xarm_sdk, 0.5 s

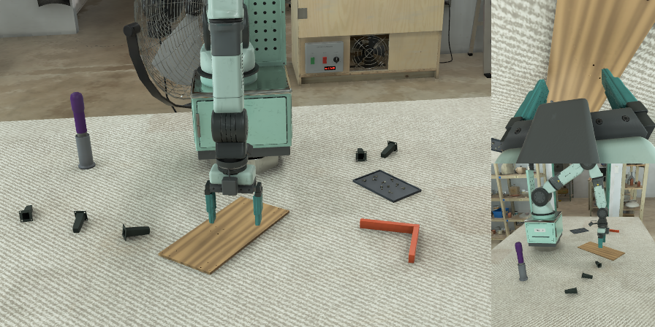R 405 -28 48, 0 0 -100, -20 -98 0, 94. Camera 1819 -7 840, -91 0 -42, 3 100 -4
arm.set_servo_cartesian([404.5, -28.4, 48.2, -179.9, -0.2, -11.3])
arm.set_gripper_position(850)

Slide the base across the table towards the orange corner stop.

arm.set_servo_cartesian([390.9, -48.6, 49.2, -179.9, -0.2, -33.6])
